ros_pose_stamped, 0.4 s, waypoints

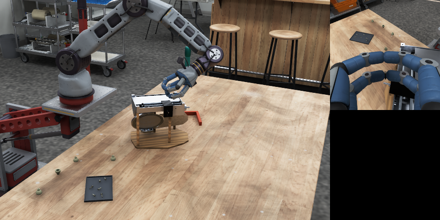R 802 -98 252, -55 -66 -52, -77 64 -1, 0, tips 18 -7 129, 18 5 129, -18 9 131, -18 -8 131. Base. Camera 1390 -1455 825, -36 84 -40, 91 41 2
pose: {position: {x: 0.8017, y: -0.0976, z: 0.2519}, orientation: {x: 0.367, y: -0.790, z: 0.211, w: 0.443}}
gripper: {position: 0.0000}
thumb: {thumb_x: 0.0184, thumb_y: -0.0066, thumb_z: 0.1292}
index: {index_x: 0.0184, index_y: 0.0046, index_z: 0.1289}
middle: {middle_x: -0.0184, middle_y: 0.0090, middle_z: 0.1308}
ring: {ring_x: -0.0184, ring_y: -0.0084, ring_z: 0.1308}
base: {forward: 0.0000, left: 0.0000, turn_left: 0.000}

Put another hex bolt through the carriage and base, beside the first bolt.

pose: {position: {x: 0.8173, y: -0.0456, z: 0.2497}, orientation: {x: 0.484, y: -0.656, z: 0.347, w: 0.463}}
thumb: {thumb_x: 0.0184, thumb_y: -0.0016, thumb_z: 0.1262}
index: {index_x: 0.0184, index_y: -0.0023, index_z: 0.1248}
middle: {middle_x: -0.0184, middle_y: -0.0020, middle_z: 0.1239}
ring: {ring_x: -0.0184, ring_y: 0.0019, ring_z: 0.1246}
